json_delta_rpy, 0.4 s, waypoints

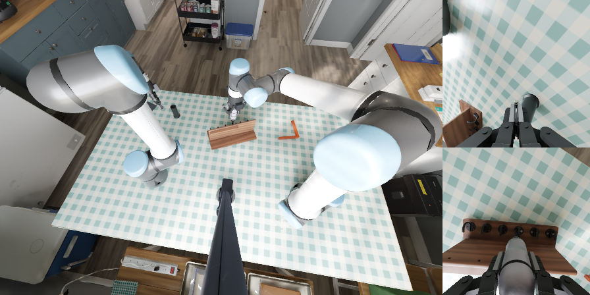R 434 17 176, 1 0 -100, 48 -88 1, 35. L 461 471 125, -24 -39 -89, 75 51 -43, 2. Camera -100 9 842, 42 6 -91, 15 -99 0

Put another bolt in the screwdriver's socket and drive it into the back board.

{"right": {"position": {"x": 0.0, "y": 0.0, "z": -4.0}, "rotation": {"roll": 0.6, "pitch": -0.4, "yaw": 0.6}, "grip": 0.31}, "left": {"position": {"x": -26.4, "y": -94.9, "z": 20.0}, "rotation": {"roll": 3.3, "pitch": 18.5, "yaw": 25.8}, "grip": 0.00}}
